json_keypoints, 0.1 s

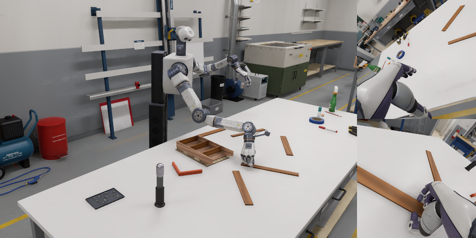R 602 -606 -2, 17 -6 -98, -14 -99 3, 17, tips 17 25 107, 17 68 108, 6 45 63, -10 43 56, -22 42 51. L 500 340 260, 0 0 -100, -94 35 0, 96, tips 15 12 123, 21 -106 124, 4 -106 125, -13 -107 122, -28 -104 102. Base. Camera 497 -2221 815, -19 93 -33, 98 21 3
{"right": {"points": [581.9, -598.6, 115.7, 604.6, -587.4, -3.0, 599.7, -623.7, -1.7], "thumb": [17.2, 24.6, 106.9], "index": [17.1, 68.0, 107.6], "middle": [6.2, 44.8, 63.1], "ring": [-10.0, 43.3, 56.0], "little": [-21.5, 42.0, 50.7]}, "left": {"points": [500.1, 340.3, 379.8, 445.8, 360.0, 259.6, 554.7, 319.9, 259.9], "thumb": [15.0, 12.0, 123.1], "index": [21.1, -105.7, 124.2], "middle": [4.0, -106.2, 125.3], "ring": [-12.5, -106.9, 121.5], "little": [-28.2, -104.4, 102.2]}, "base": [0.0, 0.0, 0.000]}

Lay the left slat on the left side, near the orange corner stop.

{"right": {"points": [564.0, -597.0, 115.2, 585.5, -593.3, -3.3, 582.5, -614.6, -2.5], "thumb": [18.4, 41.9, 100.0], "index": [20.0, 51.6, 99.6], "middle": [6.1, 44.8, 63.8], "ring": [-10.2, 43.0, 56.2], "little": [-21.1, 42.0, 50.6]}, "left": {"points": [500.1, 340.2, 379.6, 445.8, 360.1, 259.5, 554.7, 320.0, 259.7]}, "base": [-0.1, 0.0, 0.000]}
